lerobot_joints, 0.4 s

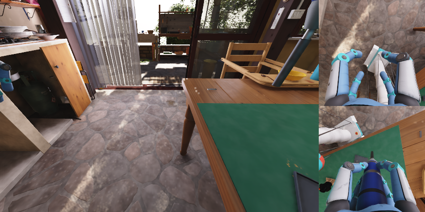R joints 107 77 -80 123 -64 89 -42, 358 -245 341, 0 -1 -100, 33 -94 0, 29, tips 0 -21 122, 21 0 122, 0 21 123, -21 0 122. L joints 70 82 -71 122 -89 80 38, 384 338 174, 0 0 -100, 96 -29 0, 61, tips 0 37 123, 37 0 123, 0 -37 123, -37 0 123. Torso joints 437. Base. Head -3 35. Camera 166 -4 286, 82 -5 -58, -6 -100 0
{"right_j1.pos": 107.0, "right_j2.pos": 76.8, "right_j3.pos": -79.9, "right_j4.pos": 122.5, "right_j5.pos": -63.5, "right_j6.pos": 89.5, "right_j7.pos": -41.9, "right_grip.pos": 23, "right_thumb_x.pos": 0.0, "right_thumb_y.pos": -20.9, "right_thumb_z.pos": 122.3, "right_index_x.pos": 21.2, "right_index_y.pos": 0.0, "right_index_z.pos": 122.1, "right_middle_x.pos": 0.0, "right_middle_y.pos": 21.1, "right_middle_z.pos": 122.9, "right_ring_x.pos": -20.9, "right_ring_y.pos": 0.0, "right_ring_z.pos": 122.1, "left_j1.pos": 69.8, "left_j2.pos": 82.5, "left_j3.pos": -71.3, "left_j4.pos": 122.1, "left_j5.pos": -88.6, "left_j6.pos": 79.7, "left_j7.pos": 38.3, "left_grip.pos": 49, "left_thumb_x.pos": 0.0, "left_thumb_y.pos": 37.3, "left_thumb_z.pos": 122.7, "left_index_x.pos": 37.5, "left_index_y.pos": 0.0, "left_index_z.pos": 123.1, "left_middle_x.pos": 0.0, "left_middle_y.pos": -37.4, "left_middle_z.pos": 122.9, "left_ring_x.pos": -37.4, "left_ring_y.pos": 0.0, "left_ring_z.pos": 122.9, "t1.pos": 437.0, "forward.pos": 0.0, "left.pos": 0.0, "turn_left.pos": 0.0, "pan.pos": -3.3, "tilt.pos": 35.1}

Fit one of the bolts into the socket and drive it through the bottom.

{"right_j1.pos": 106.9, "right_j2.pos": 77.1, "right_j3.pos": -79.6, "right_j4.pos": 122.2, "right_j5.pos": -63.4, "right_j6.pos": 89.7, "right_j7.pos": -42.8, "right_grip.pos": 11, "right_thumb_x.pos": 0.0, "right_thumb_y.pos": 10.4, "right_thumb_z.pos": 100.8, "right_index_x.pos": -19.9, "right_index_y.pos": 1.0, "right_index_z.pos": 87.1, "right_middle_x.pos": 0.0, "right_middle_y.pos": -22.2, "right_middle_z.pos": 86.2, "right_ring_x.pos": 19.8, "right_ring_y.pos": 1.0, "right_ring_z.pos": 86.4, "left_j1.pos": 69.4, "left_j2.pos": 83.7, "left_j3.pos": -71.0, "left_j4.pos": 124.3, "left_j5.pos": -88.8, "left_j6.pos": 79.4, "left_j7.pos": 39.8, "left_grip.pos": 49, "left_thumb_x.pos": 0.0, "left_thumb_y.pos": 37.9, "left_thumb_z.pos": 122.5, "left_index_x.pos": 37.6, "left_index_y.pos": 0.0, "left_index_z.pos": 123.1, "left_middle_x.pos": 0.0, "left_middle_y.pos": -37.1, "left_middle_z.pos": 123.0, "left_ring_x.pos": -37.6, "left_ring_y.pos": 0.0, "left_ring_z.pos": 122.8, "t1.pos": 437.1, "forward.pos": -2.5, "left.pos": 3.7, "turn_left.pos": -3.9, "pan.pos": -3.3, "tilt.pos": 35.1}
